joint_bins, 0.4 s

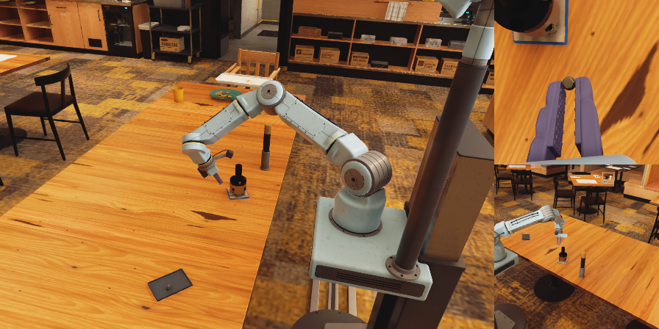R joints 38 69 47 84 -92 100 -41, 563 -175 116, -42 -28 -87, -61 79 4, 10. Torso joints 585. Base. Camera 219 992 881, 17 -85 -49, -97 -22 4

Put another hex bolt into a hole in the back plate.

123 137 97 89 129 165 96 2 127 128 128 128
